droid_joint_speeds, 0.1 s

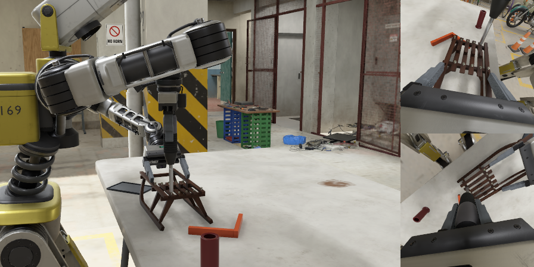R joints 108 22 -94 118 -74 85 -65, 316 -26 254, 1 0 -100, 35 94 1, 37. L joints 54 66 -84 115 -55 34 -76, 347 104 107, 3 -85 -52, -100 -3 0, 103. Torso joints 402. Base. Camera 22 -1134 447, 32 93 -16, 95 -32 0

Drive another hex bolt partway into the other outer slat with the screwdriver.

[-0.02, 0.00, -0.02, 0.01, -0.02, -0.01, 0.01, 0.75, 0.00, 0.00, 0.00, 0.00, 0.00, 0.00, 0.00, 0.06, 0.000, 0.000, 0.000, 0.00]
